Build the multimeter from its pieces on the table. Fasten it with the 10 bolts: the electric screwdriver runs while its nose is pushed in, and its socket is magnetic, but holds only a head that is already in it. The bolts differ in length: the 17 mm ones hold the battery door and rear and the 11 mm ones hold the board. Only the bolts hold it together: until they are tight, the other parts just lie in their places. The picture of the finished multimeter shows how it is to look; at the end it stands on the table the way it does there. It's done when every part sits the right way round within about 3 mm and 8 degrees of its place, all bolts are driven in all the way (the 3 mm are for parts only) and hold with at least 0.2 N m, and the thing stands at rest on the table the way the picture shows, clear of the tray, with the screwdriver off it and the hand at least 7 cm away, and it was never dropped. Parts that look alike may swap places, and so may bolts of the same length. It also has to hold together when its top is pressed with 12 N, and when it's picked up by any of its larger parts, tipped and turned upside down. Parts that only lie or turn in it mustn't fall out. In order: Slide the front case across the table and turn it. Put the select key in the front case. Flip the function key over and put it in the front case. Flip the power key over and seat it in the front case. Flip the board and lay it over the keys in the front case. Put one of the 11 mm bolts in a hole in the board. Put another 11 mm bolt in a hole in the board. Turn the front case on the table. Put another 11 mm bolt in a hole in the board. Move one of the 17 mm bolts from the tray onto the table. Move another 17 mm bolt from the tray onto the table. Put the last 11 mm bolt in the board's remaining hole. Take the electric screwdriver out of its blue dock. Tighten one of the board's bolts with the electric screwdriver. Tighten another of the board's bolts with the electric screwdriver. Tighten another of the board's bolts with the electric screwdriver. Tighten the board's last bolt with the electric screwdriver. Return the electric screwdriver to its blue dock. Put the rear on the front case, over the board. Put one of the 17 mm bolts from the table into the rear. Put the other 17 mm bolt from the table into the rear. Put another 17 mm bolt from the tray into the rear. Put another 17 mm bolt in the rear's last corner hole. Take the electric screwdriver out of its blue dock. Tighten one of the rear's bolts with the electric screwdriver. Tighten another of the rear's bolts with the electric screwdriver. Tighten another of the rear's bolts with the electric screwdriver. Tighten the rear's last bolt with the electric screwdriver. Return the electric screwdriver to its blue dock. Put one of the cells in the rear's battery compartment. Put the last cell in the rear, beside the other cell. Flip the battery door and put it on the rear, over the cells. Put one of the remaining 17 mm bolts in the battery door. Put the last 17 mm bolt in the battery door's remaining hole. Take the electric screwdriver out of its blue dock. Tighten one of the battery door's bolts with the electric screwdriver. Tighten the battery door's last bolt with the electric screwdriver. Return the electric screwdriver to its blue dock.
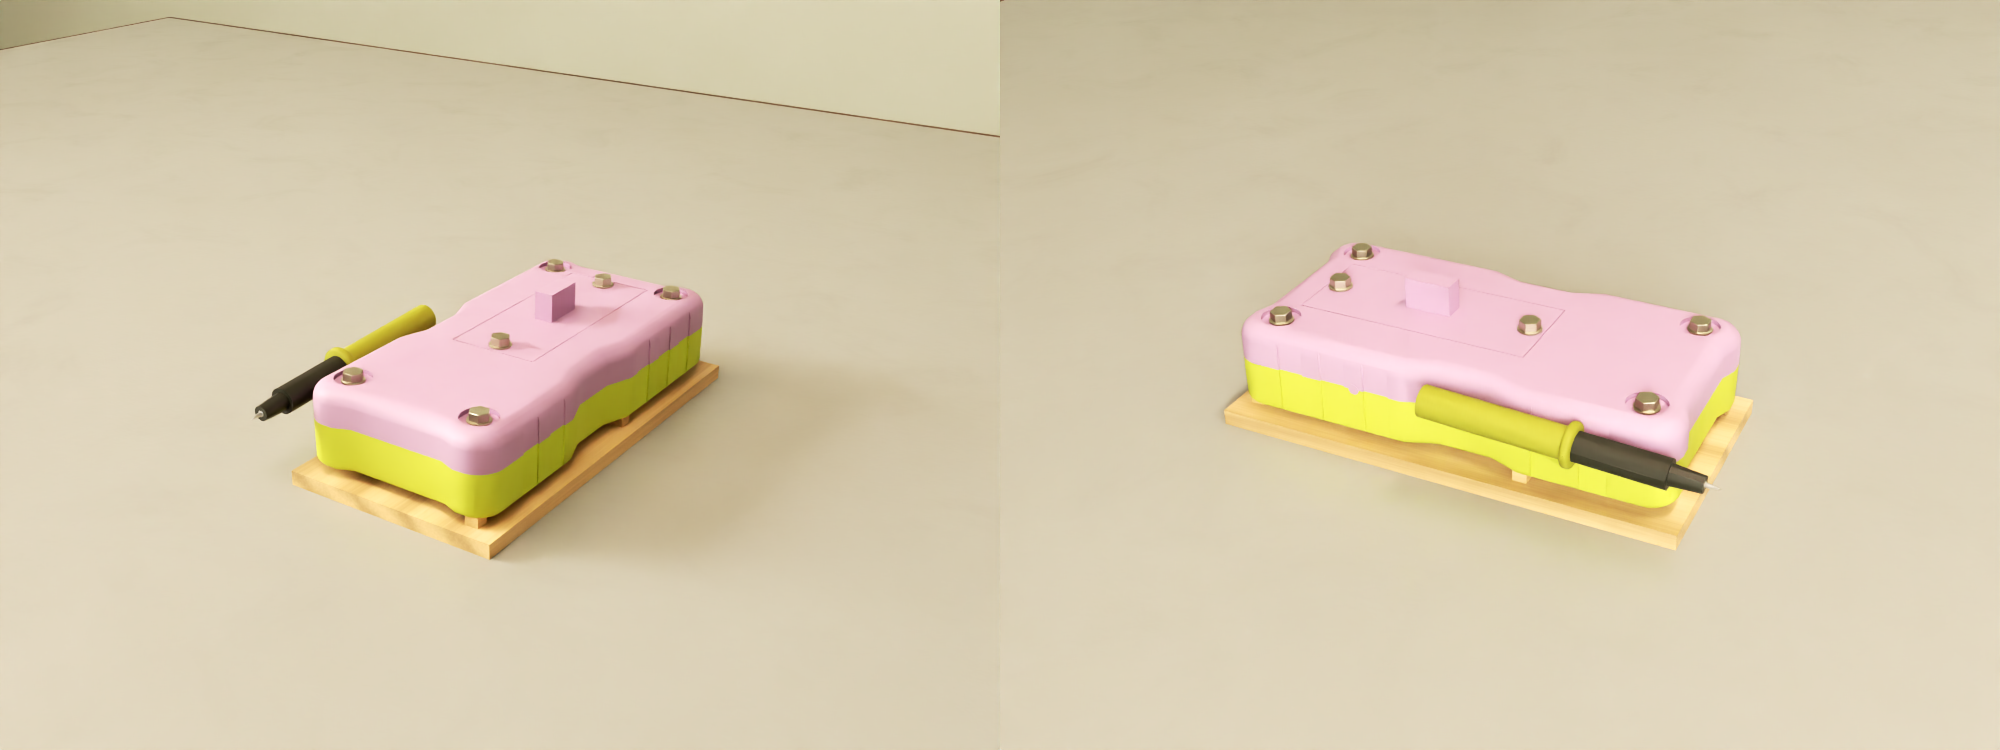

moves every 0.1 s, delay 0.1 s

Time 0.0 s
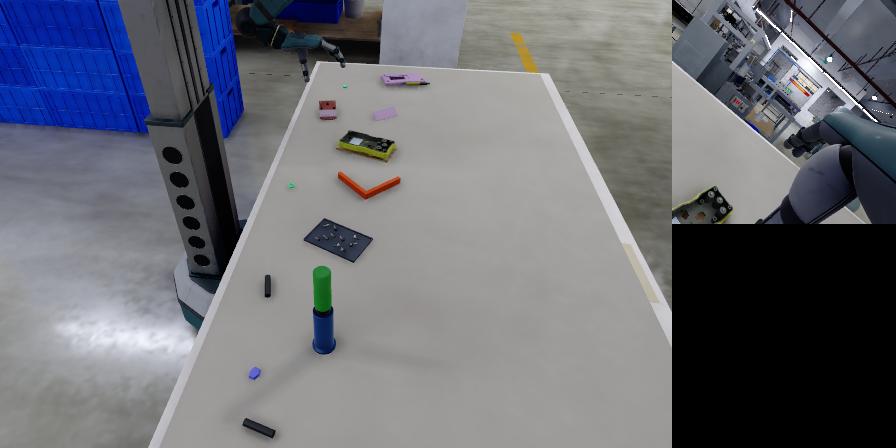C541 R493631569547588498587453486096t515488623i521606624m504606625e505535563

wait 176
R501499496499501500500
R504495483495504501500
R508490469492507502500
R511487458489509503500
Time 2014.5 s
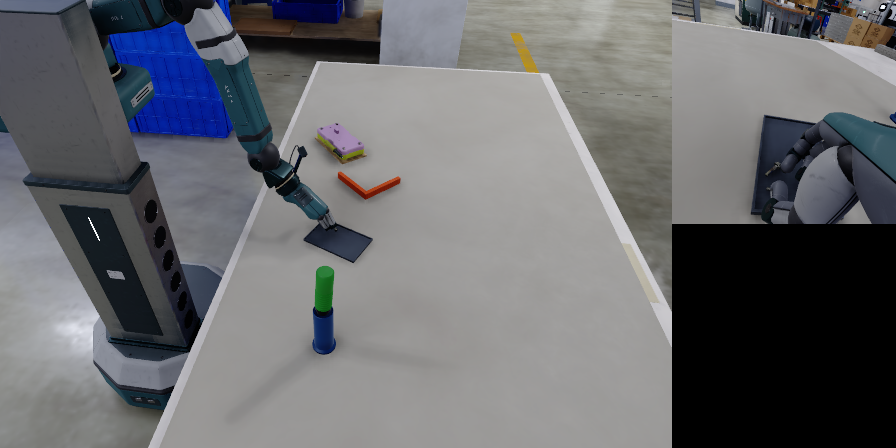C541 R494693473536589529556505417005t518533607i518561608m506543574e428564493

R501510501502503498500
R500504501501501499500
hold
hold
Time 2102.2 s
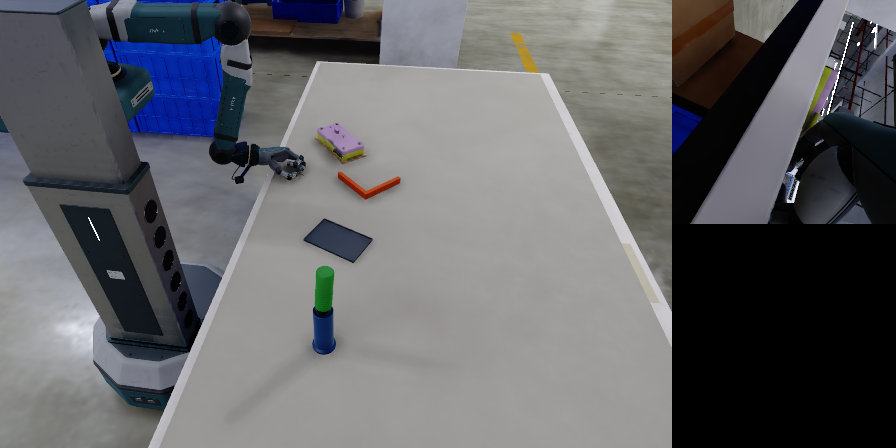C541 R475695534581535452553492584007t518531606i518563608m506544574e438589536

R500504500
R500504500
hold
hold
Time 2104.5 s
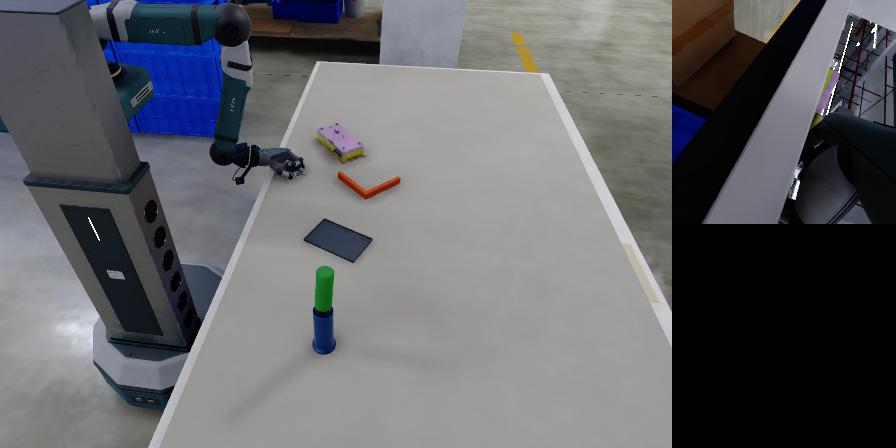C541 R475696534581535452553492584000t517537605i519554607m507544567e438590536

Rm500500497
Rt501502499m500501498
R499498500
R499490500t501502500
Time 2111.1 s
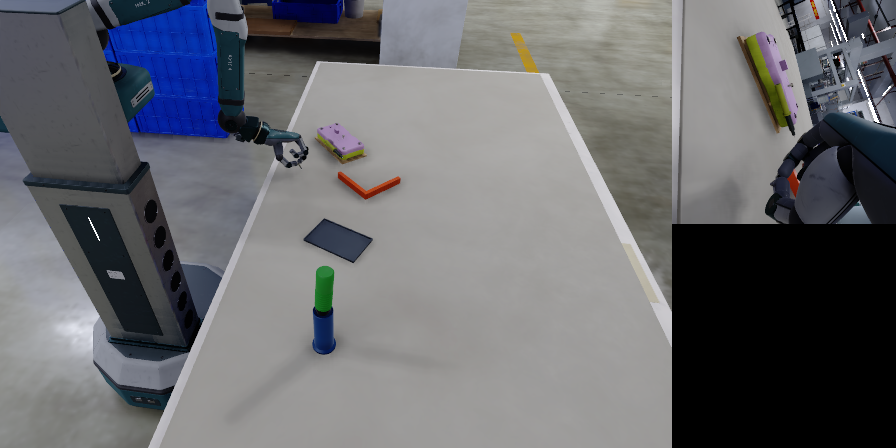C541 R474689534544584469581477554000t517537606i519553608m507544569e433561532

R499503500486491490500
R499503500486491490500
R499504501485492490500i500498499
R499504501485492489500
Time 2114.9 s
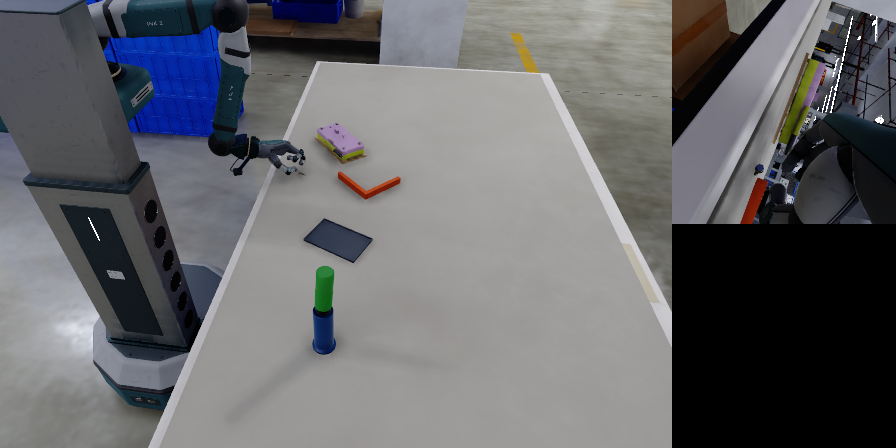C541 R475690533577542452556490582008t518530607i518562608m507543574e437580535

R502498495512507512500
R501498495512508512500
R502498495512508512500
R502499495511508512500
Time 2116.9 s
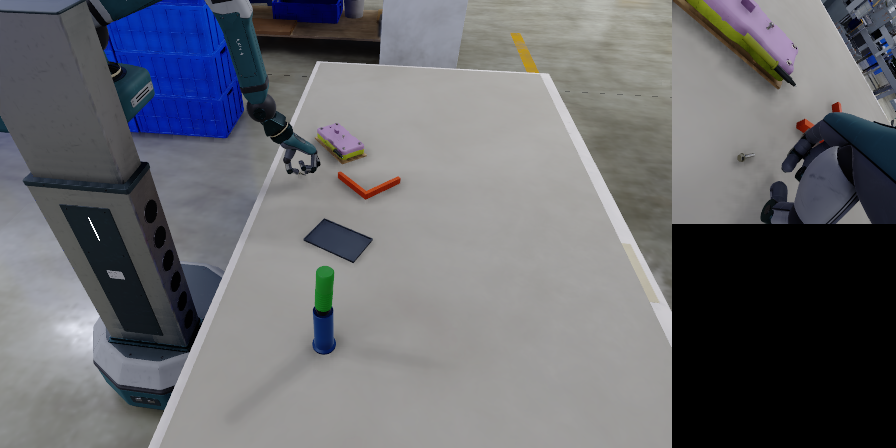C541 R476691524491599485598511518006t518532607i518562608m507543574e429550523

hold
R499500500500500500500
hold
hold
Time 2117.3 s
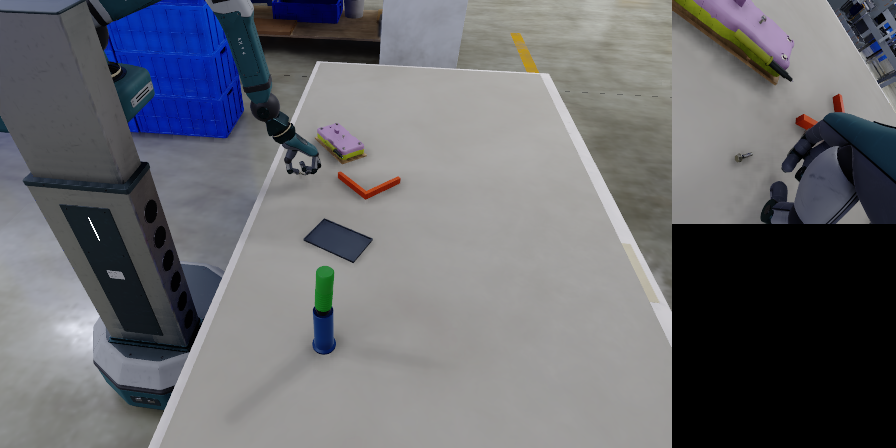C541 R476691523488598487598514515006t518532607i518562608m507543574e429550523

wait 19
R500500501499497498500
R500500503496493494500
R499500505494489491500
R498501505493487490500
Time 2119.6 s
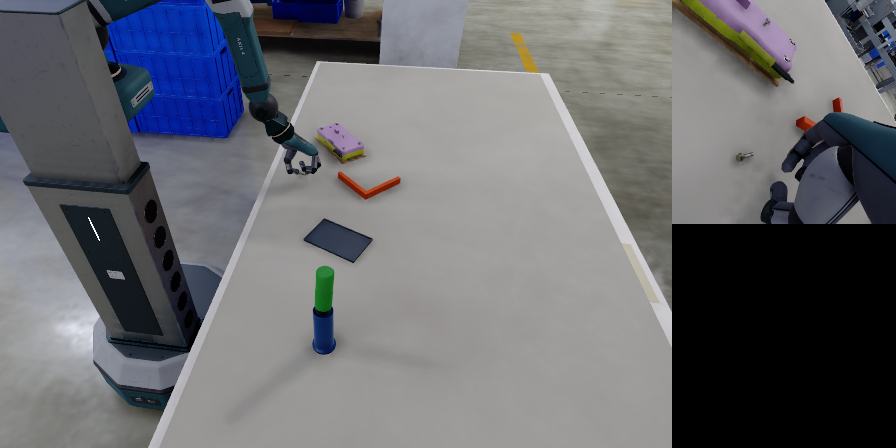C541 R476691524492598485598511519006t518532607i518562608m507543574e429550523

R498501505492487489500
R498502506491487489500
R498501506491487488500
R497502506490487488500
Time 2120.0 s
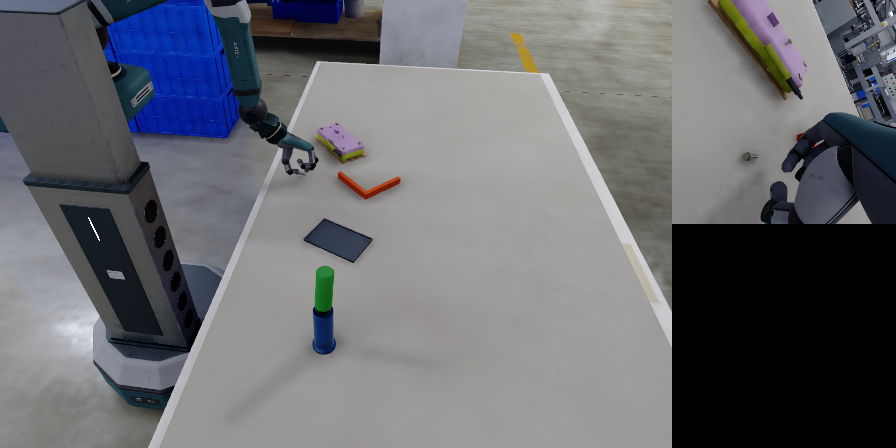C541 R476691526510596474593500536006t518532607i518562608m507543574e430553525

R498502506490488488500
R498502506490488489500
R498502506489488488500
R497502505489489488500
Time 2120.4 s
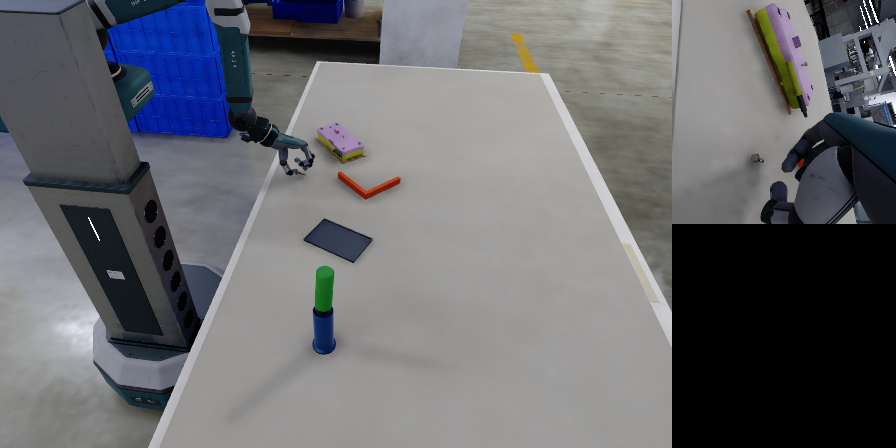C541 R476692528531588464584492553006t518532607i518562608m507543574e432558528

R498502505489490488500
R498503505489490488500
R498503506488490487500
R498503506488491487500
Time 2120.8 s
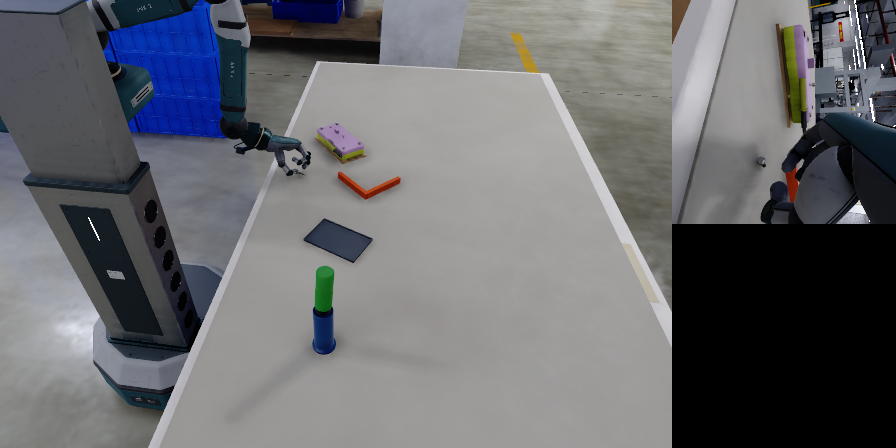C541 R476692529551574457573488567006t518532607i518562608m507543574e435565531

R498503505488491487500
R498503504487492487500
R499503505487493486500
R499503505488493486500
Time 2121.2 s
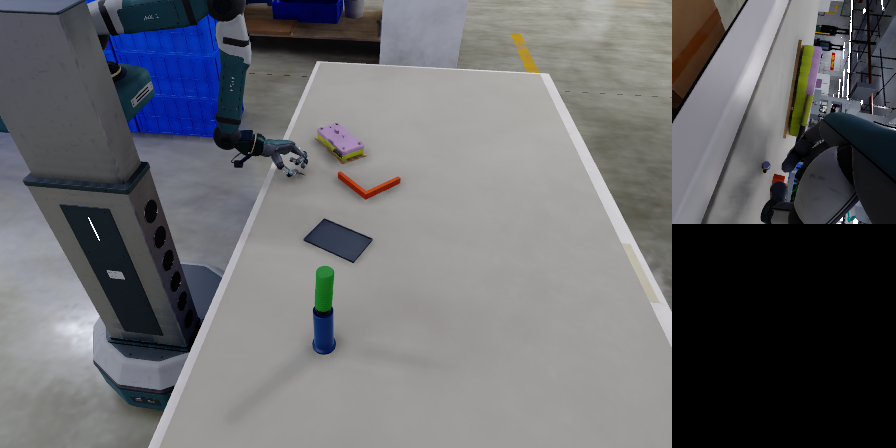C541 R476692531569555453562489578006t518532607i518562608m507543574e437576533

R499505504490495489500
R499507503493497493500
R500509502496498496500
R501509503
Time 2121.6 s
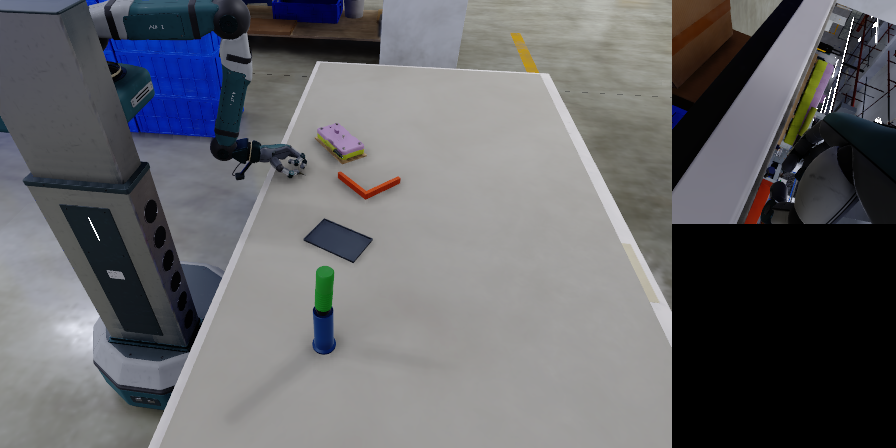C541 R476693533579538452555491583006t518532607i518562608m507543574e438586535

R501506504500499500500
R501502504
R501500502
R501499500
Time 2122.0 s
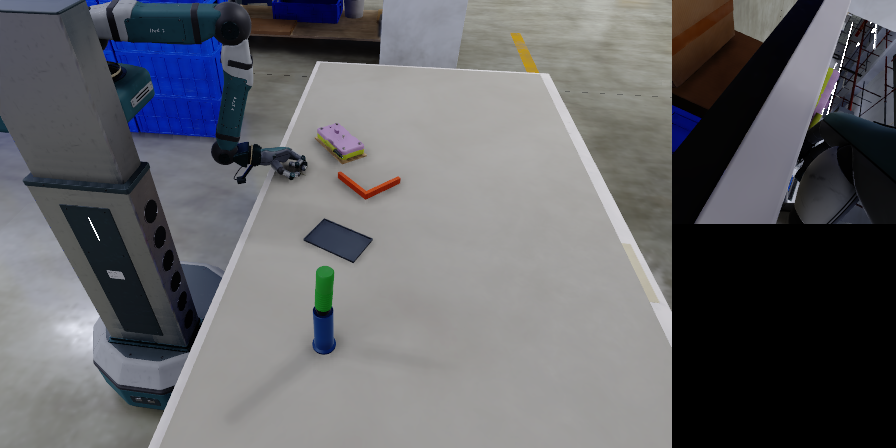C541 R476696534581535452553492584006t517532607i518562608m507543574e437589536

R500498500
hold
hold
hold
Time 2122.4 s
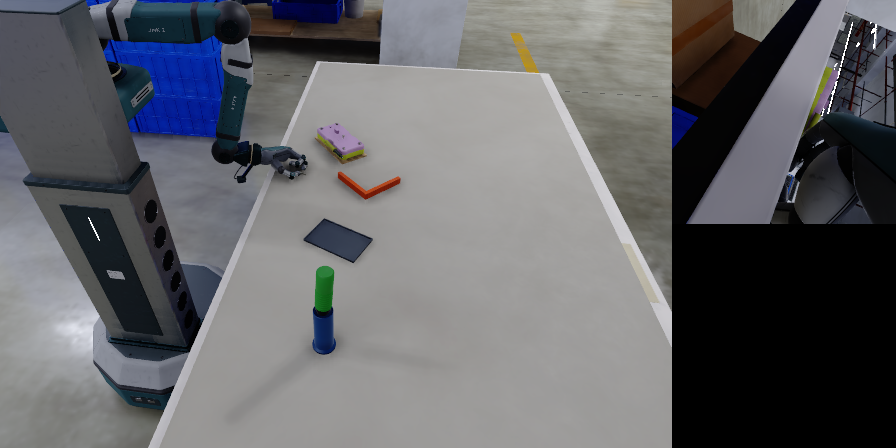C541 R476695534581535453553492584006t518532607i518562608m507543574e437588536

hold
R500501500
R500503500
R500504500
hold
R500502500
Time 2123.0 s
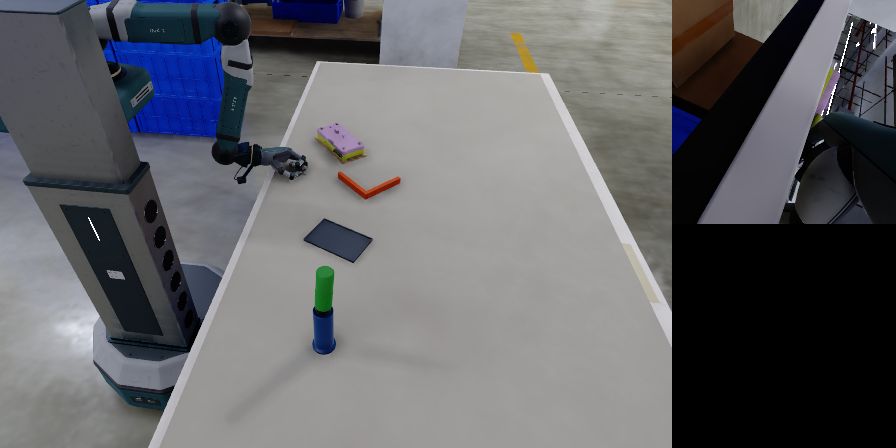C541 R476696534581535453553492584006t516532606i518562608m507543574e437589536

hold
Rt502499500
Rt503499500
hold
Rt502504500i500495500
Rt502504501
Ri501495500
Rt502503500i501495500
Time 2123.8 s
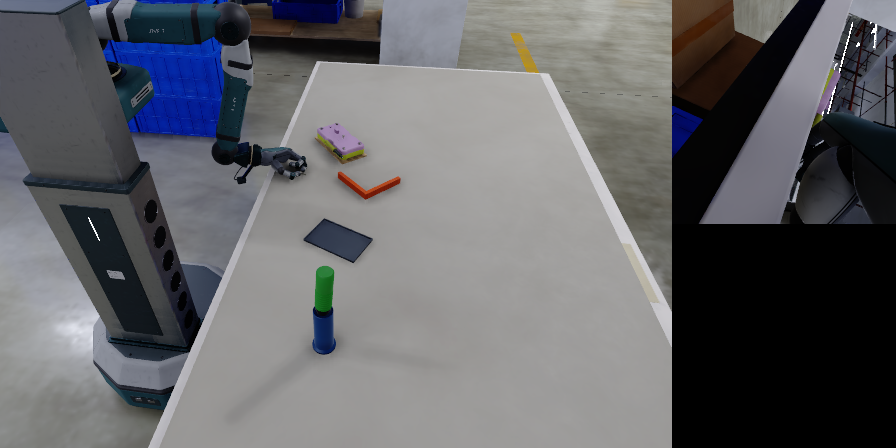C541 R476696534581535453553492584003t516533606i518559608m507543574e437589536

Ri501495500
Rt501498500i500495500
Rt501499499i500499499
Rt501502499i500498498m500500498
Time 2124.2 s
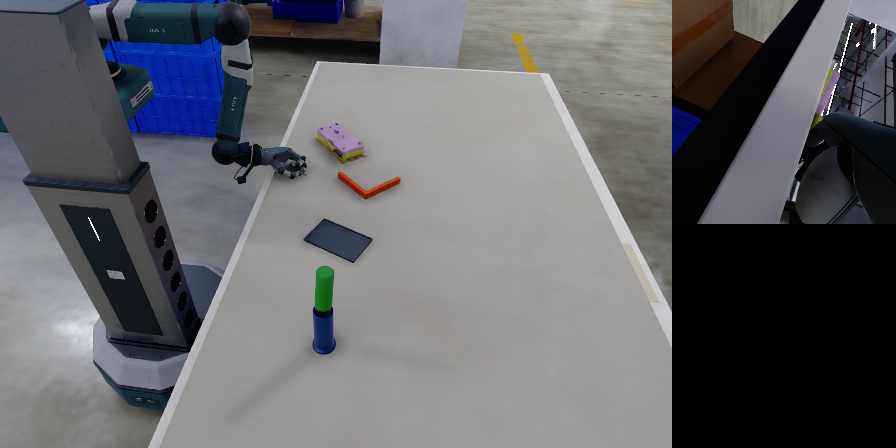C541 R476696534581535453553492584000t516535607i519555609m507543574e437589536

Rt502504498i501496497m500500497
Ri501496498m500500497
Rm500500497
Rm500500497
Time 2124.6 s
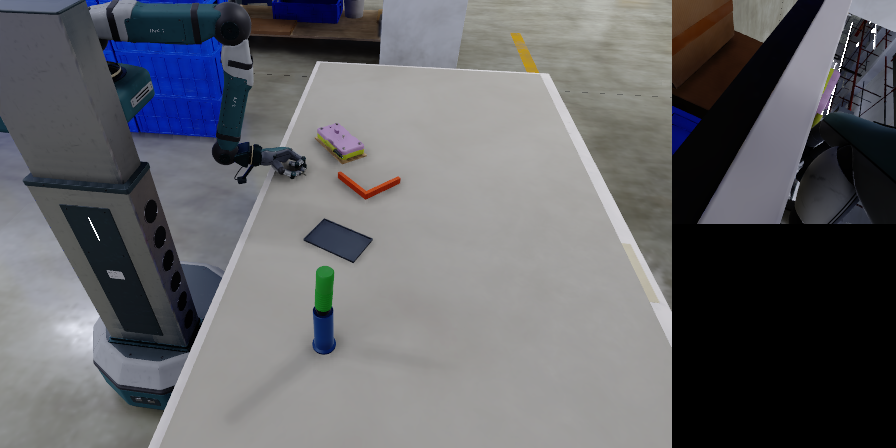C541 R477696534581535453553492584000t517536605i519554607m507543572e437589536

Rm500500497
Rm500500497
Rt501503500m500500497
hold
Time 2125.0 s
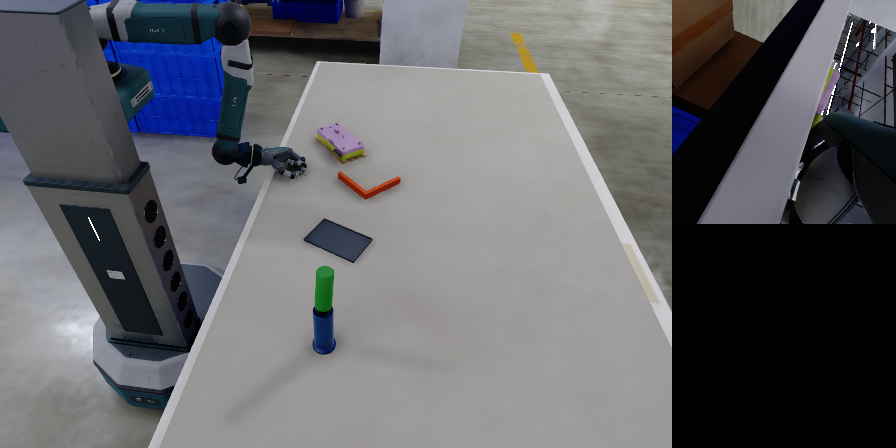C541 R477696534581535453553492584000t517536605i519554607m507543568e437589536

Rm500501498
Rt501502499i501496499
Rt501502499
Rm500500499
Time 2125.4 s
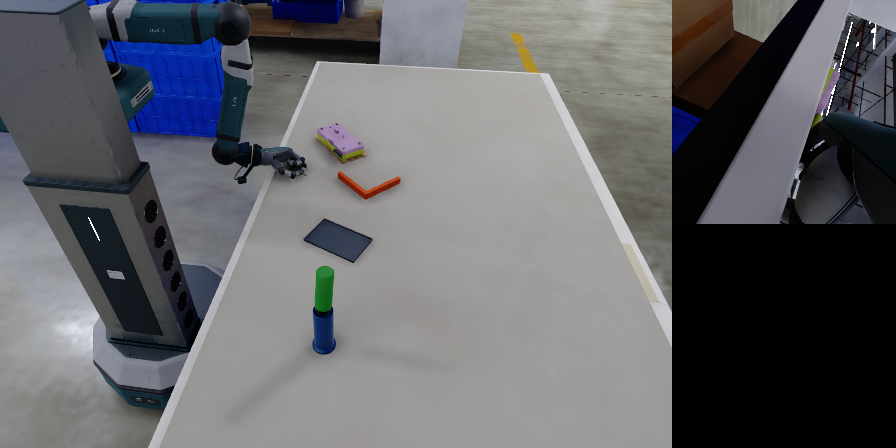C541 R477696534581535453553492584000t517537606i519554608m507544565e437589536

R499497499
R499489499
R500484500503501502500m500500501
R500485500509503506500i499498499
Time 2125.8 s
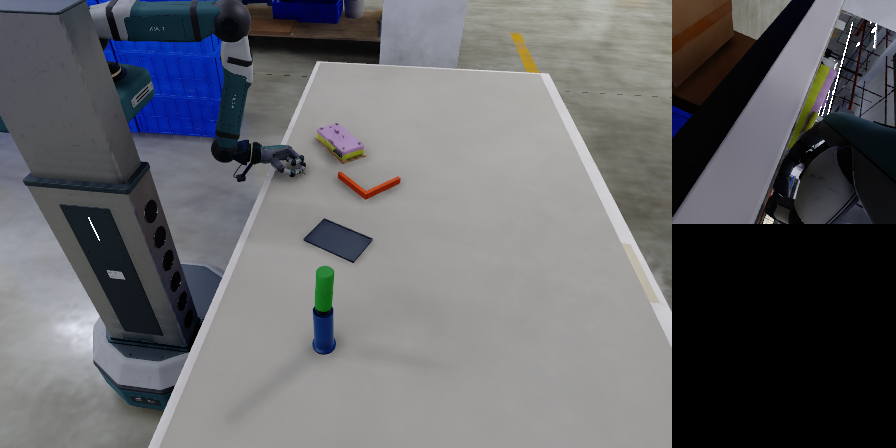C541 R476694534581536452553492584000t518537606i520552608m507544564e437587536

R500490500513505509500m500500502
R501493499514506510500
R501495499515507510500t500501500
R501496500515507511500m500500501
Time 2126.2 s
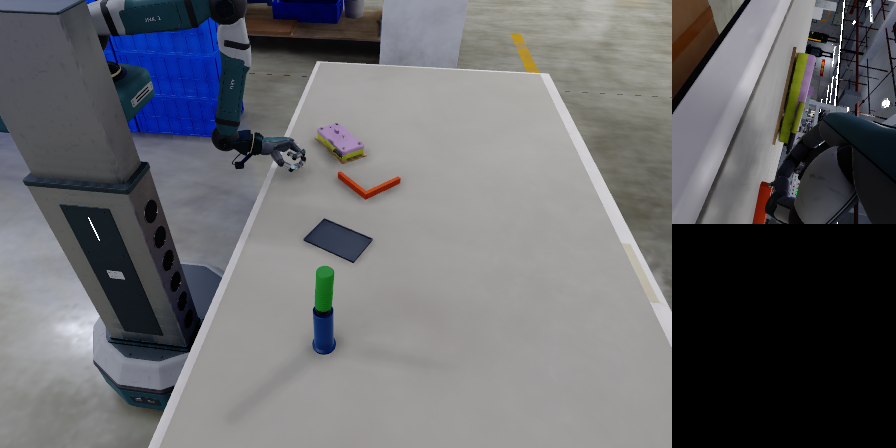C541 R476690534572554455560484578000t518537605i519552608m507544566e437577535

R500497500515508511500
R500497499514508510500t500502499
R501497499514509510500m500500501
R501496499514509510500
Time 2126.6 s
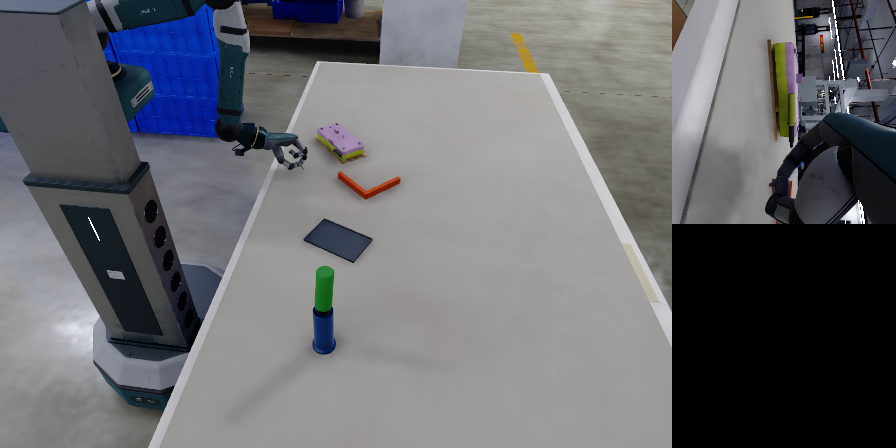C541 R476689534558572462571478567000t517538606i519552608m507544567e435568534

R501496499514509510500
R501497499513510510500
R501498499513510510500
R501497499513511510500
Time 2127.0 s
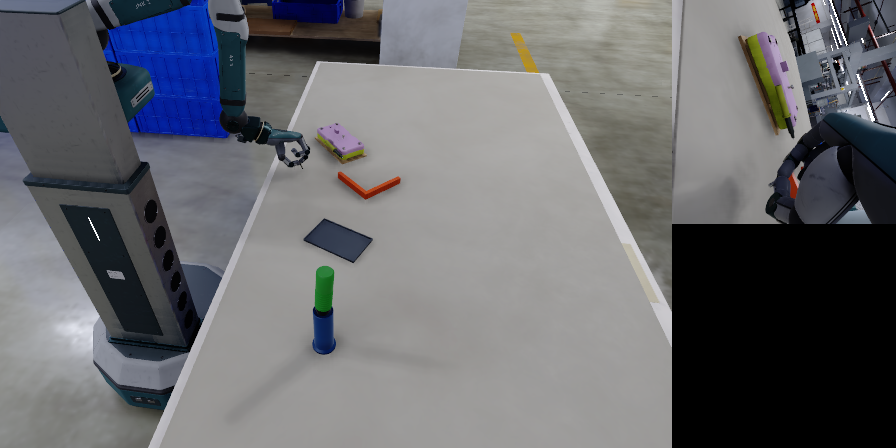C541 R476689534542586471583477551000t517538605i519552608m507544568e433561532

R501497499513511510500
R501497499512511509500
R501498499512512509500
R501498498512512509500
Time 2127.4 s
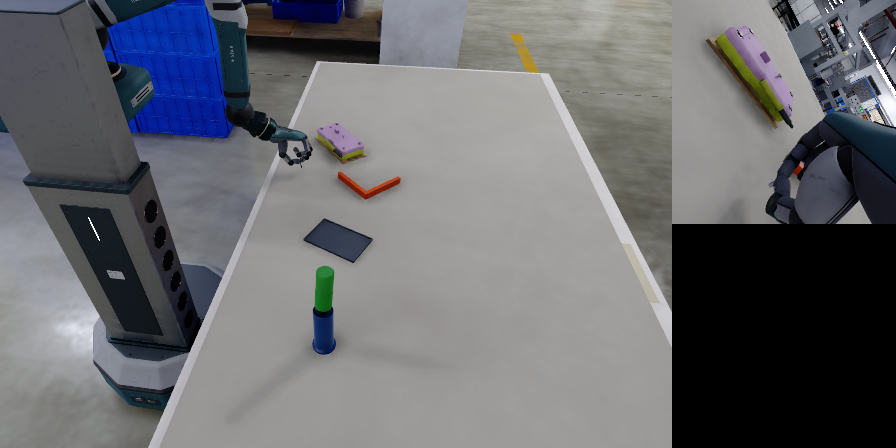C541 R475688534526595482592481533000t517538605i519552608m507544568e431555530

R501498498511513509500
R501498499511513509500
R501498499510512509500
R501498499508510507500
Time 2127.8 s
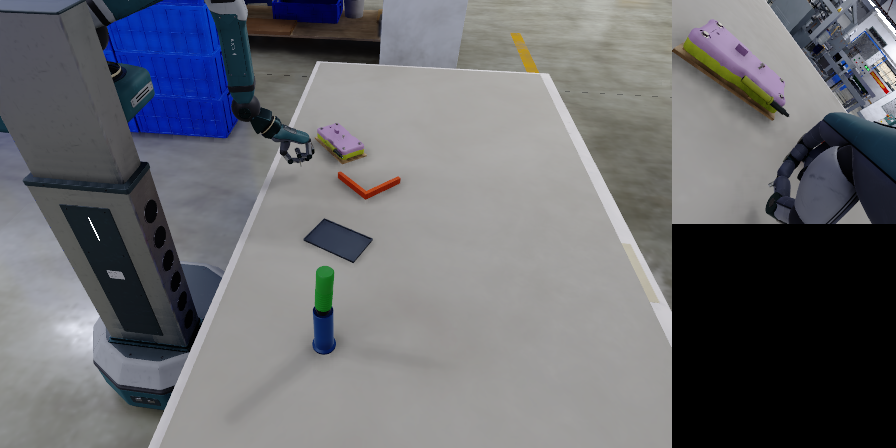C541 R475688534511599495599489513000t517538605i519552608m507544568e429551529

R500499499505507505500
hold
hold
hold
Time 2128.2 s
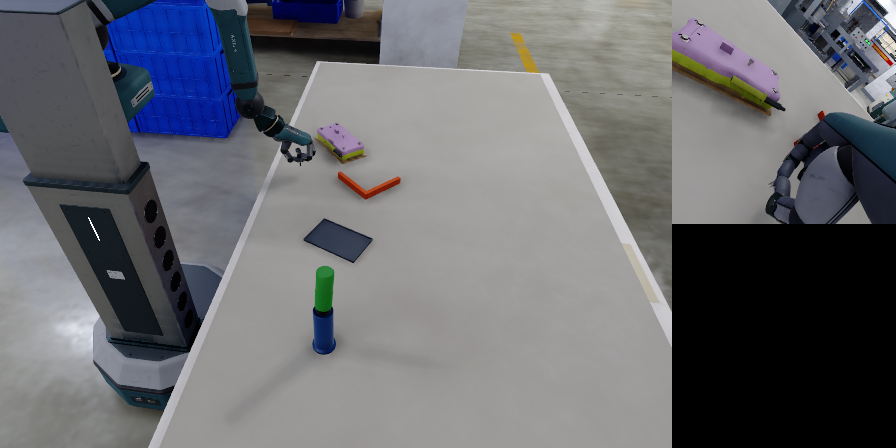C541 R475687534505600500600495504000t517538605i519552608m507544568e428549528

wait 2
R500498500
R500485500t500501500m499500501
R501472502i500499500m499500502
R506469515500497500500
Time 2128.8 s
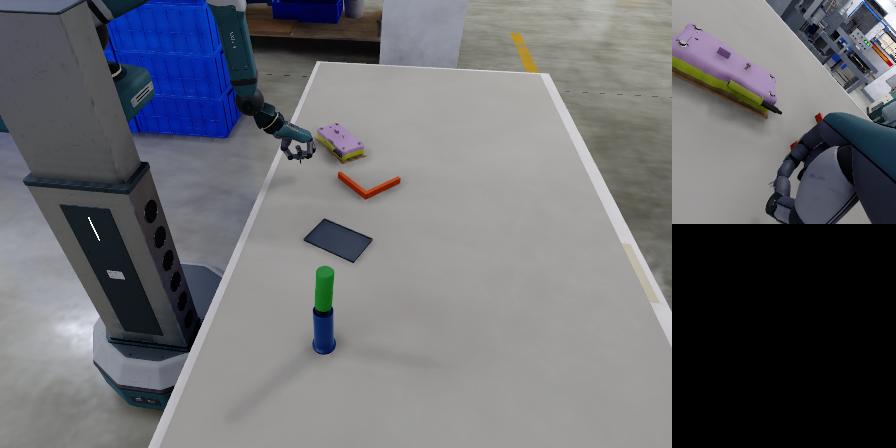C541 R475683534505600500600495505000t517538606i519552608m506544568e427547528

R513475530500493501500t501500500m500500502
R518486542500491502500
R521495547500491502500m500500502
R521499550500491502500
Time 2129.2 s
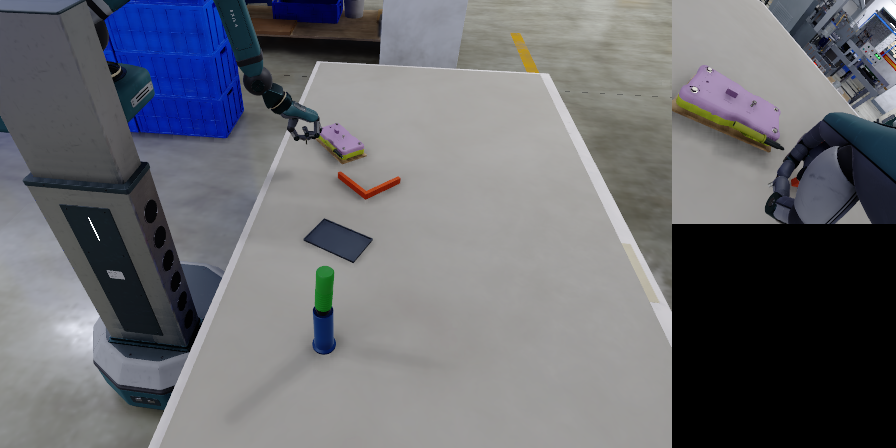C541 R481675547504600501599496514000t518537606i519552608m506544570e422540533

R521500550500491502500
R521500551500491502500
R521500551500491502500m500500501
R521500551500492502500
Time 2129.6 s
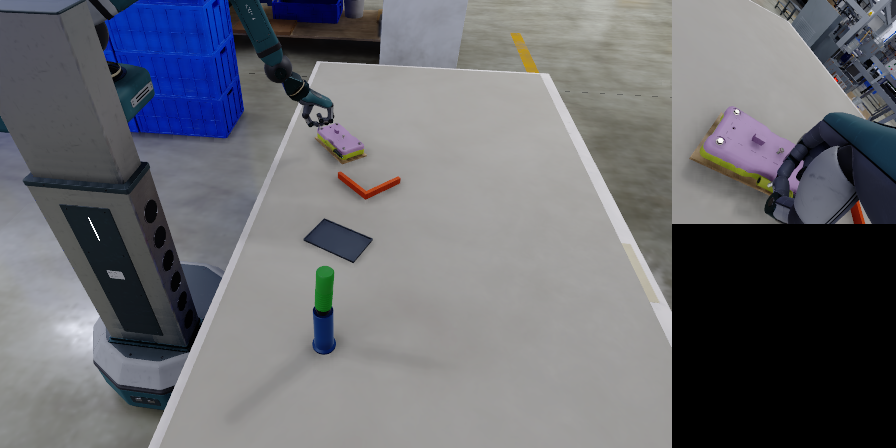C541 R490675567500600500596500527000t518537606i519552608m506544571e423544543

R520501548500493501500
R515509536500495500500
R508517522500497500500
R503514510
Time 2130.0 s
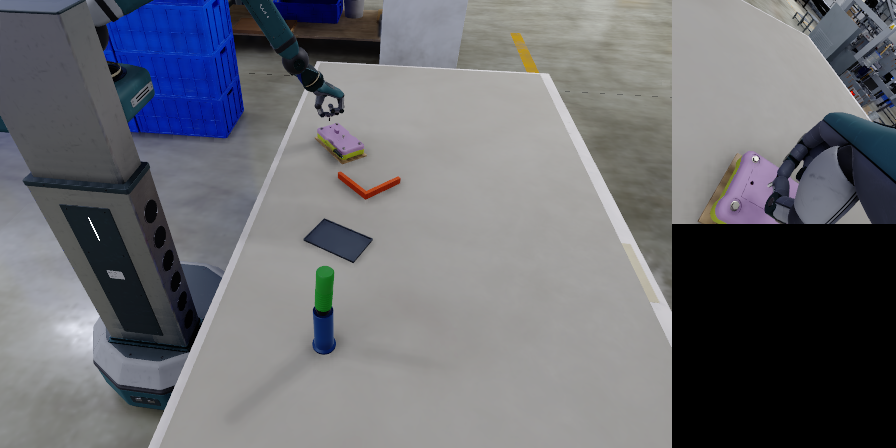C541 R497677584498600500594502535000t518537606i519552608m506543572e424551551

hold
hold
hold
hold
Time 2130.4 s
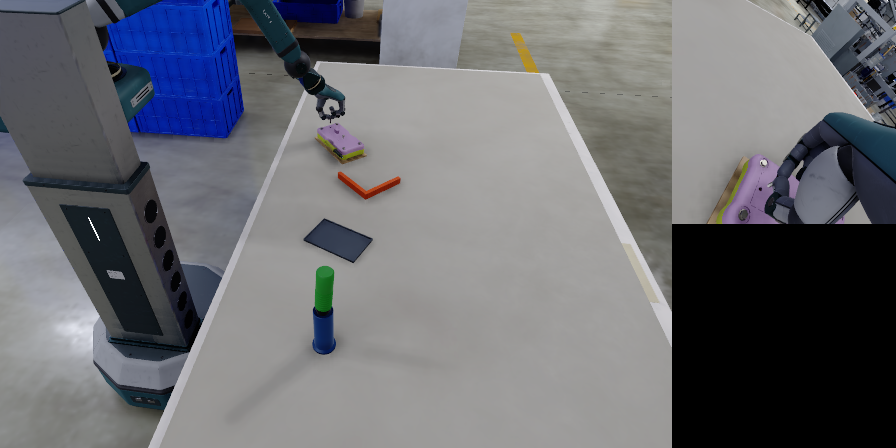C541 R498680585498600500593502536000t518537606i519552608m506543572e426555553

hold
Rt499500500
hold
hold
hold
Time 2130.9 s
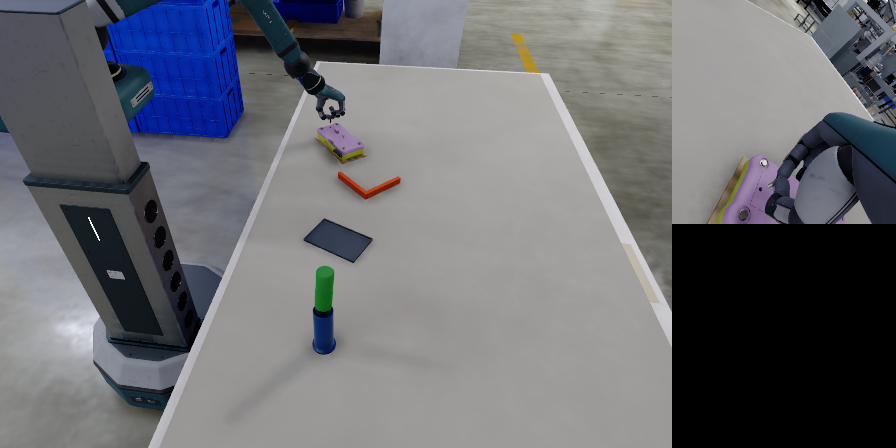C541 R498680585498600500593501536000t518537606i519552608m506543572e426555553

hold
hold
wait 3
R500505501
R500511501
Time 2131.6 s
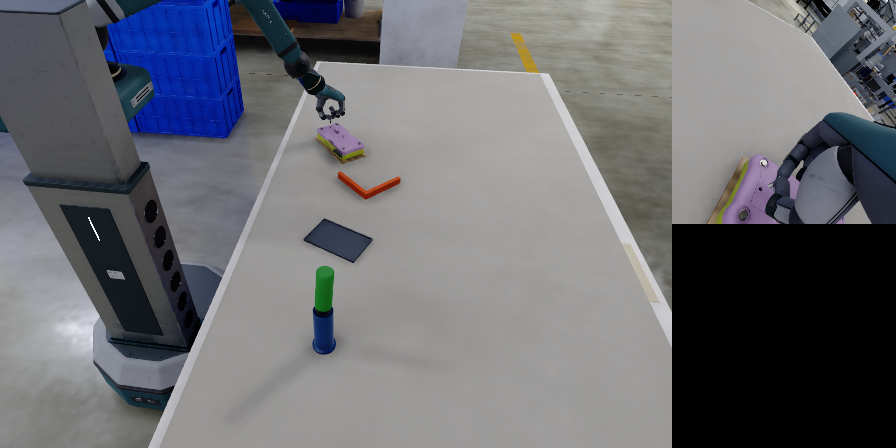C541 R498680585498600500593501536000t517537606i519552608m506543572e426555553

R500510501
hold
Rt501501500
hold
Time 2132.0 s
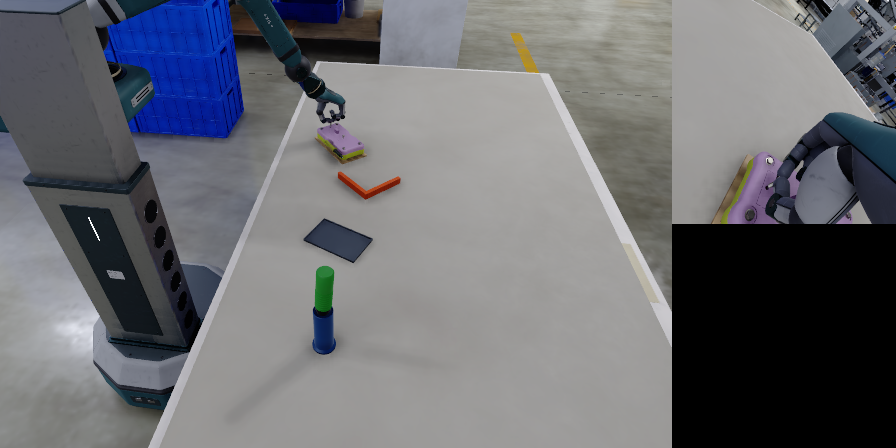C541 R498683585498600500593502536000t517537606i519552608m506543572e427557554

hold
hold
hold
hold
hold
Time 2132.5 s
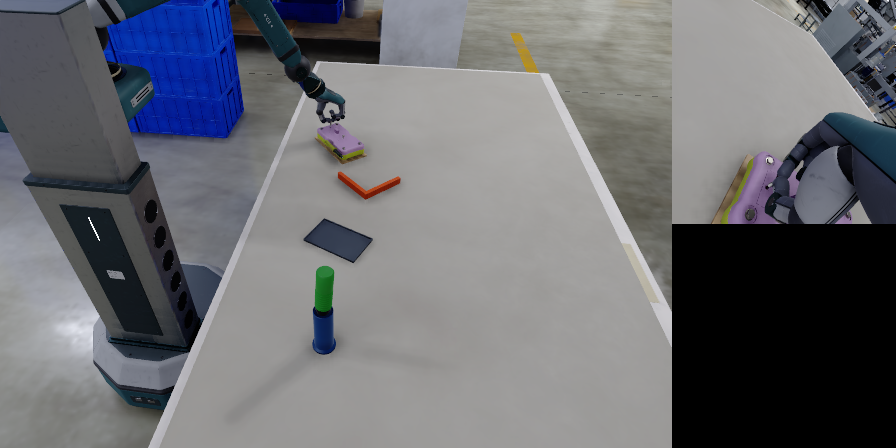C541 R498683585498600500593501536000t518537606i519552608m506543572e427557554

R500500499
hold
R500500500
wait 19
Rt500501500
hold
